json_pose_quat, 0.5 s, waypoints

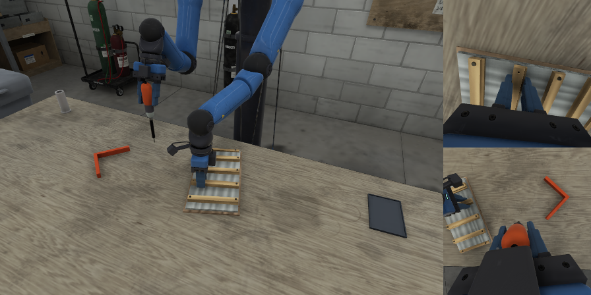R 558 -131 237, 36 4 -93, 18 -98 2, 39. L 634 106 30, 1 -2 -100, -94 -35 0, 21. Base. Camera 1246 461 665, -74 -34 -58, -42 91 1
{"right": {"position": [0.558, -0.131, 0.237], "rotation": [0.005, -0.978, -0.090, -0.186], "gripper": 0.039}, "left": {"position": [0.634, 0.106, 0.030], "rotation": [0.005, 0.822, -0.569, 0.009], "gripper": 0.021}, "base": [0.000, 0.000, 0.000]}

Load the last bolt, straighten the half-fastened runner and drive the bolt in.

{"right": {"position": [0.557, -0.131, 0.238], "rotation": [0.005, -0.978, -0.090, -0.187], "gripper": 0.001}, "left": {"position": [0.634, 0.105, 0.031], "rotation": [0.005, 0.823, -0.568, 0.009], "gripper": 0.000}}
